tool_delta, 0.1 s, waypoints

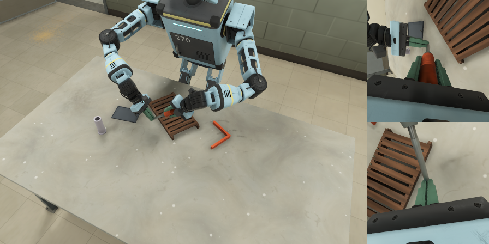R -169 1037 907, 51 83 -24, -44 1 -90, 2. L -68 939 857, -64 71 31, 63 71 -31, 30. Base. Camera 1118, 0 76 65, 100 0 0

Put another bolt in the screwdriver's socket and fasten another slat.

R500500500500501500516 L501499501500500500471 B500500500
